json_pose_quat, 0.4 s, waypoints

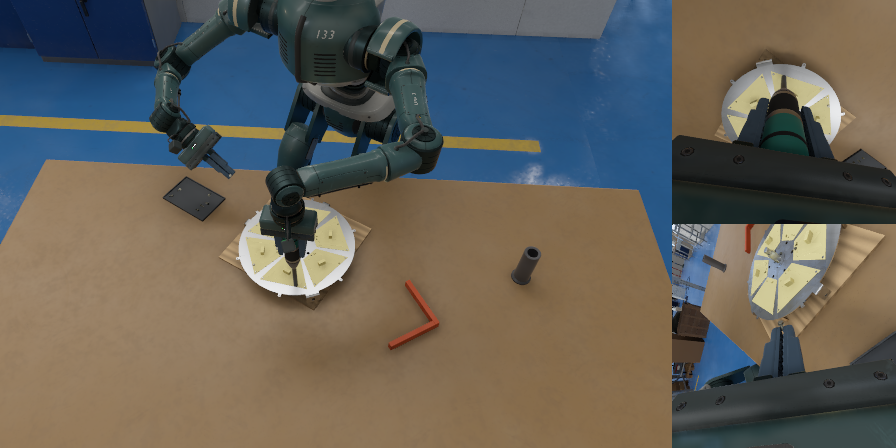R 420 -41 127, -6 85 -53, 75 -30 -59, 2. L 556 269 190, 0 0 -100, 42 -91 0, 36. Base. Camera 1065 728 1173, -50 -34 -80, -56 83 0
{"right": {"position": [0.420, -0.041, 0.127], "rotation": [0.455, -0.788, -0.376, -0.175], "gripper": 0.002}, "left": {"position": [0.556, 0.269, 0.190], "rotation": [0.000, -0.976, -0.216, -0.002], "gripper": 0.036}, "base": [0.000, 0.000, 0.000]}

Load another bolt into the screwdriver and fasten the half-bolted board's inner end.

{"right": {"position": [0.406, -0.024, 0.090], "rotation": [0.469, -0.596, -0.540, -0.363], "gripper": 0.000}, "left": {"position": [0.556, 0.269, 0.186], "rotation": [0.000, -0.977, -0.215, 0.000], "gripper": 0.022}}
